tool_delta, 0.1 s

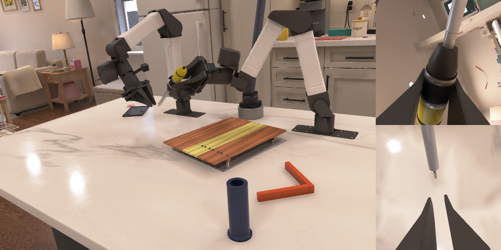R -162 293 1147, 41 88 -24, -64 9 -77, 16. L -67 201 1035, -85 -21 -48, 19 73 -66, 31. Camera 411, -3 32 95, 100 10 0

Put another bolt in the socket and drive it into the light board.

R521509501502491485495 L478504506509507511495
